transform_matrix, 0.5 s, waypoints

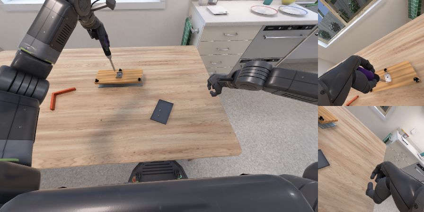R 441 -286 143, 0 0 -100, 100 0 0, 2, tips 18 34 107, 18 60 108, 7 43 74, -10 40 66, -21 39 60. L 658 224 270, -3 -2 -100, -98 -22 3, 21, tips 16 -28 123, 24 -62 125, 7 -67 124, -10 -43 56, -22 -42 50. Base. Head -3 53. Camera 107 -5 561, 53 -4 -84, -6 -100 0
right matrix: -0.004 1.000 -0.003 0.441 1.000 0.004 0.004 -0.286 0.004 -0.003 -1.000 0.143; gripper: 0.002; thumb: 0.018 0.034 0.107; index: 0.018 0.060 0.108; middle: 0.007 0.043 0.074; ring: -0.010 0.040 0.066; little: -0.021 0.039 0.060
left matrix: 0.216 -0.976 -0.027 0.658 -0.976 -0.215 -0.023 0.224 0.016 0.032 -0.999 0.270; gripper: 0.021; thumb: 0.016 -0.028 0.123; index: 0.024 -0.062 0.125; middle: 0.007 -0.067 0.124; ring: -0.010 -0.043 0.056; little: -0.022 -0.042 0.050
base: 0.000 0.000 0.000
head: -0.059 0.922

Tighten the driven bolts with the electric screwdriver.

right gripper: 0.003; thumb: 0.018 0.034 0.106; index: 0.018 0.061 0.108; middle: 0.007 0.043 0.073
left matrix: 0.216 -0.976 -0.026 0.658 -0.976 -0.215 -0.022 0.224 0.016 0.031 -0.999 0.270; gripper: 0.006; thumb: 0.016 -0.050 0.115; index: 0.023 -0.058 0.123; middle: 0.006 -0.054 0.119
